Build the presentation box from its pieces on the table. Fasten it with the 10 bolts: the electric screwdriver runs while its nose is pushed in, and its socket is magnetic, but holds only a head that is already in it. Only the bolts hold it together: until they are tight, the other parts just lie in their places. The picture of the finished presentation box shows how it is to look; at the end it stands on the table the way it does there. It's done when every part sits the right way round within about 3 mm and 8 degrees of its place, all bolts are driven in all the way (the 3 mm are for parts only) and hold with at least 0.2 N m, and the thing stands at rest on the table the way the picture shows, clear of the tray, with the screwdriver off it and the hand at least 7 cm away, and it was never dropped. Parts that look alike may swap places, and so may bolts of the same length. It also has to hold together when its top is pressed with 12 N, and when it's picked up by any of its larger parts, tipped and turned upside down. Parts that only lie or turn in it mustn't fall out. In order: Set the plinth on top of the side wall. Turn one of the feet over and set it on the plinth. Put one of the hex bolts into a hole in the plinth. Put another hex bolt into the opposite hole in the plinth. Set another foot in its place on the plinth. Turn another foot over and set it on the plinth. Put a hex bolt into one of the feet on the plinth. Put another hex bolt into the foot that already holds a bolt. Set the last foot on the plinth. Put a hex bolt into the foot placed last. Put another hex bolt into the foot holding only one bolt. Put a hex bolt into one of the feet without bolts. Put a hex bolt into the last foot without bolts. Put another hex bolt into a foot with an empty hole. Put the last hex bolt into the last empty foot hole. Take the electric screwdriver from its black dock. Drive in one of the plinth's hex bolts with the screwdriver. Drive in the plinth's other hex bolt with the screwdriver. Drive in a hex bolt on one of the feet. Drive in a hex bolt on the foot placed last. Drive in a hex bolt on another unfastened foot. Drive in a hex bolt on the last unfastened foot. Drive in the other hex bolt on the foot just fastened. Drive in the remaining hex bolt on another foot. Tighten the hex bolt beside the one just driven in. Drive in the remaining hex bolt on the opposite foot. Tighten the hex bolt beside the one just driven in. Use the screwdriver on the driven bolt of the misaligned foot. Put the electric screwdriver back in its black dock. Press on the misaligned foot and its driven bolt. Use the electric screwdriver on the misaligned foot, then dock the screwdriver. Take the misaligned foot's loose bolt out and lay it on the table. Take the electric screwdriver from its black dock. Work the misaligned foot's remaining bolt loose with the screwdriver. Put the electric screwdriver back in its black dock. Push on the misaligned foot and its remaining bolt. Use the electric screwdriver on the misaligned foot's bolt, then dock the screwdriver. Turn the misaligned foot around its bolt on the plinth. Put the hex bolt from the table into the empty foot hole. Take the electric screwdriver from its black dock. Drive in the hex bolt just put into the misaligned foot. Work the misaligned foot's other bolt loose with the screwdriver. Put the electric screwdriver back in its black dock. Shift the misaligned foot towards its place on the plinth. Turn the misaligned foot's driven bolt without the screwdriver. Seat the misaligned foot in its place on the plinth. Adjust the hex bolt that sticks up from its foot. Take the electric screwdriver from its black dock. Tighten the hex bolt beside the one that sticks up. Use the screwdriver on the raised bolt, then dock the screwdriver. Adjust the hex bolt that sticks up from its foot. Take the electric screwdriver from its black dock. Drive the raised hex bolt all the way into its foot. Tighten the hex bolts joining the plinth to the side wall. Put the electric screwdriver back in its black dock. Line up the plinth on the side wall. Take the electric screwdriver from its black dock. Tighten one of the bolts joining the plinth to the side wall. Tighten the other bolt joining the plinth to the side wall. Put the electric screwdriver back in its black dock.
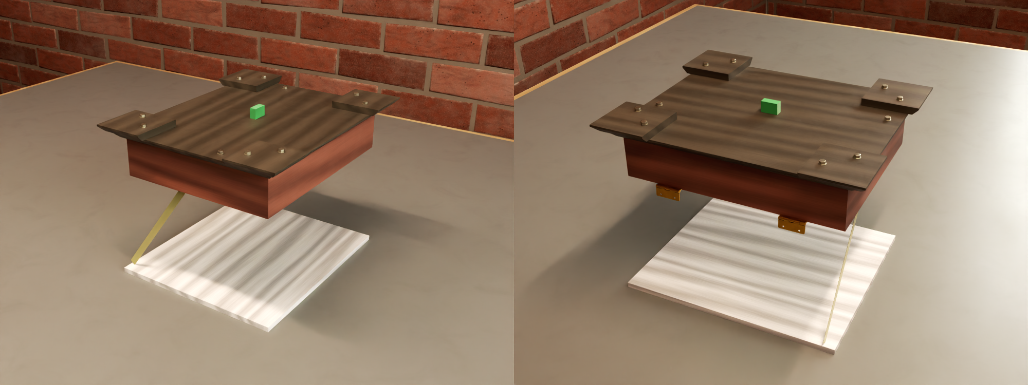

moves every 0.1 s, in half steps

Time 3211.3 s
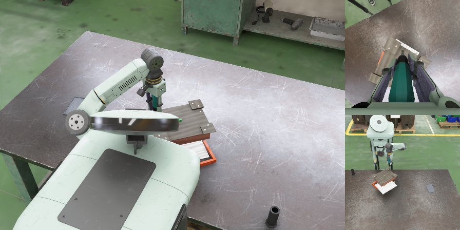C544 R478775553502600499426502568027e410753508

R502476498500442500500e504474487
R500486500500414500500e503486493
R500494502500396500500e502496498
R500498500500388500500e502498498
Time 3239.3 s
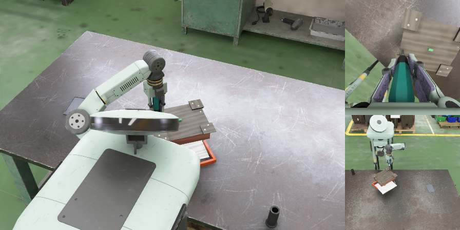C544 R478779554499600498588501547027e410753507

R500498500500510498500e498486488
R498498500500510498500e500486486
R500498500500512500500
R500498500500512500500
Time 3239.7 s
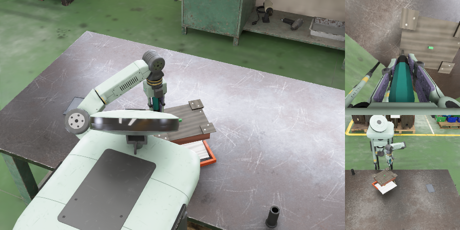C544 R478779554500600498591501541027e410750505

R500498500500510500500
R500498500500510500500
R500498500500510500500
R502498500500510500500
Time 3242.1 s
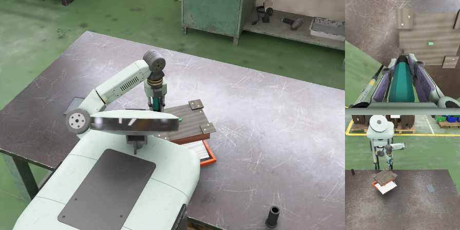C544 R478779554499600498596501528027e410752507

R500498500500534500500e499496496
R502498500500576498500e500498498
R502498500502604498500e498500500
R502498500500614500500e500498498
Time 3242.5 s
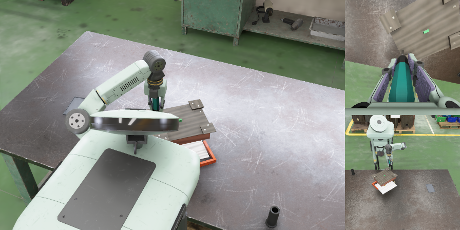C544 R478779554499600499596501473027e410752507

R502498500500616500500e499494496
R502498498500612500500e498506502
R502498498500616500500e498506502
R502498498500616500500e500502498
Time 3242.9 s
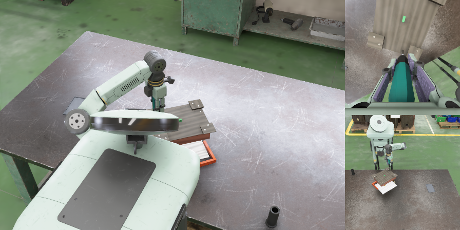C544 R479779553499600500547501412027e410753507

R500498498500614500500e498500498
R500498498500614500500e496502499
R500496498500614500500e497498496
R500496498500614500500e499496494
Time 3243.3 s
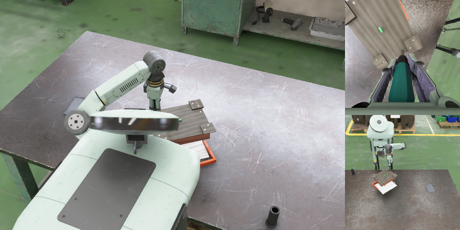C544 R479779553500600501468501405027e409753507

R500496498500616500500e499500496
R500498498500614500500e498502498
R498496498500616500500e497498496
R498496498500614500500e497496494
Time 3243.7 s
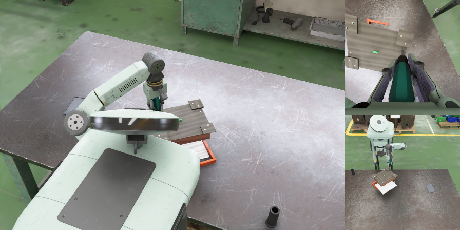C544 R478779552501600500409501459027e409753506

R498496498500614500500e500502498
R498496500500610500500e500504502
R498496500500580500500
R500496500500538500500e499504504
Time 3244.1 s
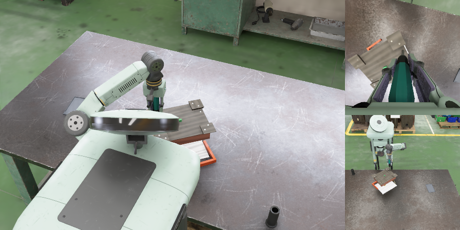C544 R478779553502600499403502522027e408754507

hold
hold
hold
hold
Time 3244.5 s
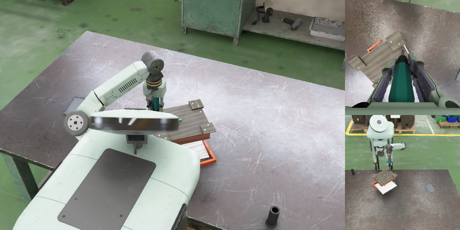C544 R478779552502600500403502523027e408754507

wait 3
R500494500
R500492498
R500490498
R500490500502502500500
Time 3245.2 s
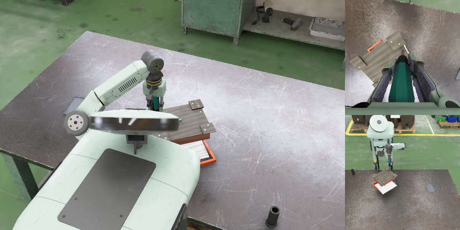C544 R478777552502600500403502523027e409754507

hold
hold
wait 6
R500496500
R500490500
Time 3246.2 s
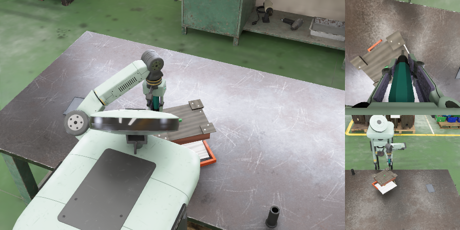C544 R478777553502600500403502524027e409754507

R500484498500496500500
R500478498500482500500
R500476500500460500500e508482497
R500480500500432500500e507490503
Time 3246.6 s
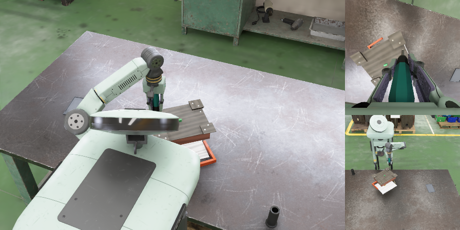C544 R478773552502600500401502511027e410751506

R500490500500410500500e505498505
R500496500500398500500e503498504
R502498500500390500500e502498502
R502498498500388500500e502498502
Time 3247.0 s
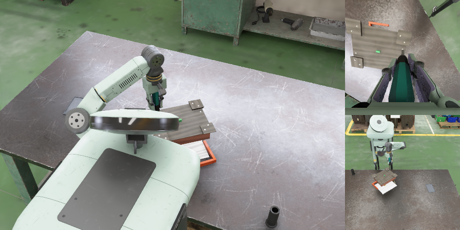C544 R478772552501600501416501445027e410750506

R502498498500386500500e502498502
R502498498500386500500e504496501
R502498500500388500500e504496501
R502498500500388500500e504496501
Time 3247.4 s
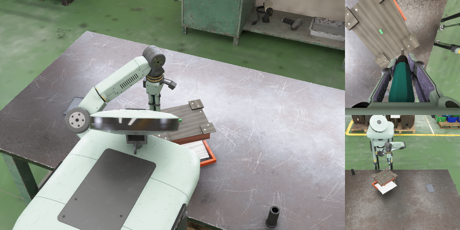C544 R479772552500600501482501402027e411750507

R502498498500388500500e502496502
R500498498500386502500e502498502
R500498498500388502500e502498502
R502498498500386500500e503504506
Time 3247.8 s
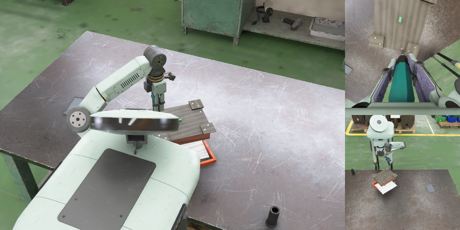C544 R479772552498600500558501418027e411749507

R502498498502388500500e501504506
R502498498502388502500e501504506
R502498500500386502500e502498502
R502500500500388500500e500500500
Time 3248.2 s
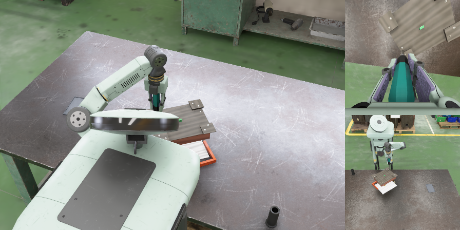C544 R479772551498600499599502485027e412750508

R500502500502390500500e497498494
R500504500502394500500e495500493
R502506500502402498500e494500491
R502504500502428498500e495500493
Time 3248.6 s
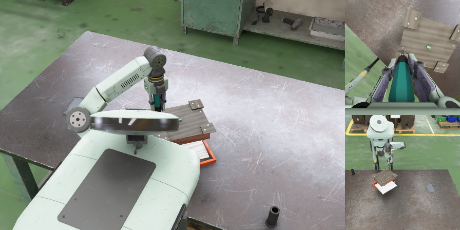C544 R479773552500600499583501556027e411750507

R500502498502454500500
R500500498502478500500
R500500500
hold
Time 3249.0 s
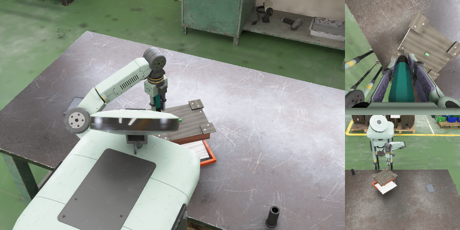C544 R479774551500600500569500572027e410749505

hold
hold
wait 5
R500498500500498500500
hold
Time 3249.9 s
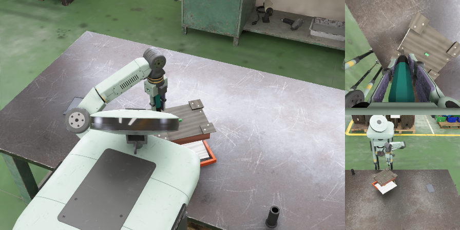C544 R479774552500600500569500572027e410749505

hold
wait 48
R498502502
R495506505498500500500
R493510507
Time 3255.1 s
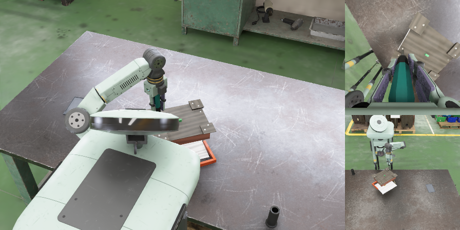C544 R479775552500600499569501573027e410749505

R493510507498500500500
R495510505
R497508505
R498506502
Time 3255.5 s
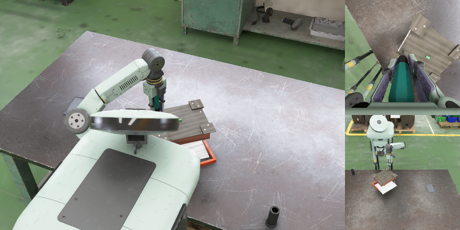C544 R478777554500600499569501573027e410751506

R500504500
R500504500
R500502500
R500502500
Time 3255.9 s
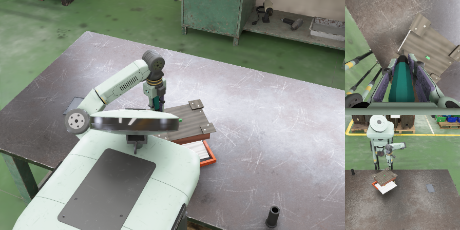C544 R478778554500600499569501573027e410751506

hold
R500502498
hold
hold
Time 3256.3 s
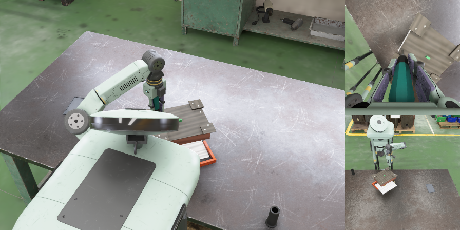C544 R478778553500600499569501573027e409751506

R500502500
hold
hold
hold
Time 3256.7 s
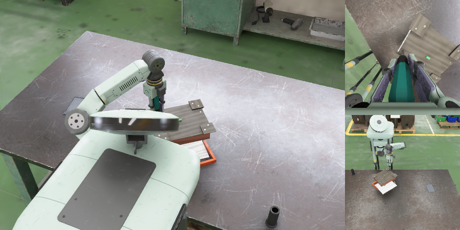C544 R478778553500600499569501573027e409751506

R500502500498502500500
R502502500498506500500
R502502500500508500500
R500498498500508500500
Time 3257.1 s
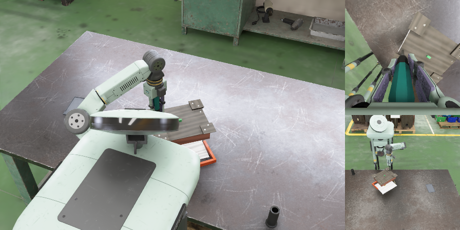C544 R478779553500600499572501570027e410752506

R500498500500508498500
R498498500498508498500
R498498500498510500500
R500498500500510500500e499496496
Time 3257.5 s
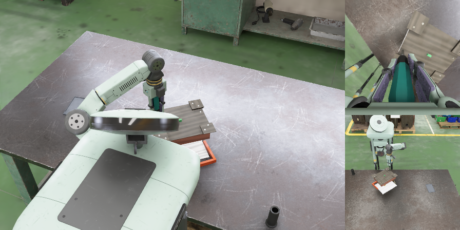C544 R478779554500600498575501566027e409753507

R500498500500508500500e501486492
R500498502500508500500e502482489
R502498500500508500500
R502498500500508500500
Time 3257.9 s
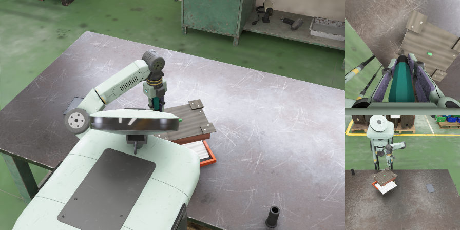C544 R478779554500600498579501561027e410750505

R502498500500508500500
R500498500500508500500
hold
R500498500500498498500
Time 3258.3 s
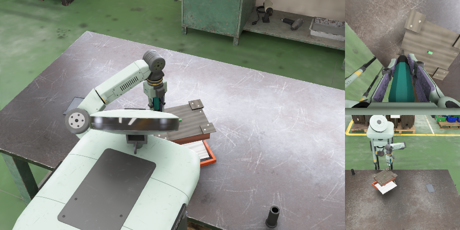C544 R478779554500600498582501557027e410751506

R500498498500494498500
R500498498500492500500
R500498498500492500500
R500498498500490500500e499506504
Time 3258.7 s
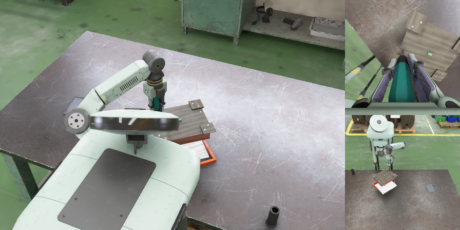C544 R478779553500600499579501562027e409750505

R498498500500490500500
R498498500498492500500
R498498500498492500500
R500498500500492500500
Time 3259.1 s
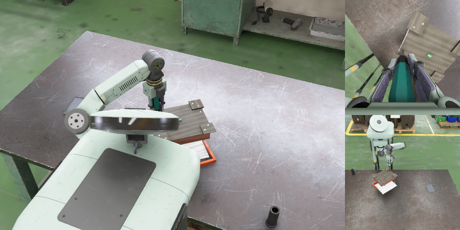C544 R478779554500600498575501567027e409751506

R500498500500490500500
R502498500500490500500
R502498500500492500500
R500498500500492500500
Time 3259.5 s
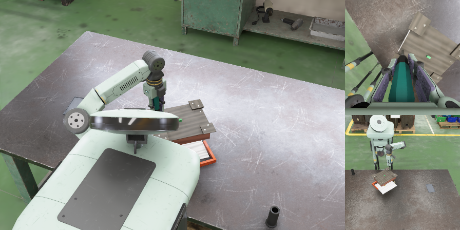C544 R478779554500600498570501571027e409750505

hold
hold
hold
hold
